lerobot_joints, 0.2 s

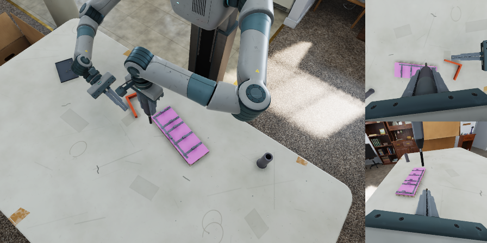R joints 38 36 -52 95 -79 55 -45, 575 -27 114, 0 88 -48, 97 -13 -23, 2. L joints 83 32 -78 108 -93 100 -105, 571 127 261, 0 0 -100, 0 -100 0, 37. Torso joints 750. Base. Camera 890 502 1056, -39 -26 -88, -60 80 3
{"right_j1.pos": 38.4, "right_j2.pos": 35.8, "right_j3.pos": -51.9, "right_j4.pos": 95.4, "right_j5.pos": -79.2, "right_j6.pos": 55.4, "right_j7.pos": -45.3, "right_grip.pos": 1, "left_j1.pos": 83.3, "left_j2.pos": 32.1, "left_j3.pos": -78.1, "left_j4.pos": 107.7, "left_j5.pos": -92.9, "left_j6.pos": 99.5, "left_j7.pos": -105.4, "left_grip.pos": 29, "t1.pos": 749.9, "forward.pos": 0.0, "left.pos": 0.0, "turn_left.pos": 0.0}

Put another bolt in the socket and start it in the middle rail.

{"right_j1.pos": 34.9, "right_j2.pos": 28.5, "right_j3.pos": -49.5, "right_j4.pos": 92.5, "right_j5.pos": -77.0, "right_j6.pos": 51.6, "right_j7.pos": -60.0, "right_grip.pos": 0, "left_j1.pos": 83.4, "left_j2.pos": 32.1, "left_j3.pos": -78.0, "left_j4.pos": 107.8, "left_j5.pos": -92.8, "left_j6.pos": 99.6, "left_j7.pos": -105.3, "left_grip.pos": 0, "t1.pos": 750.0, "forward.pos": 0.0, "left.pos": 0.1, "turn_left.pos": 0.0}
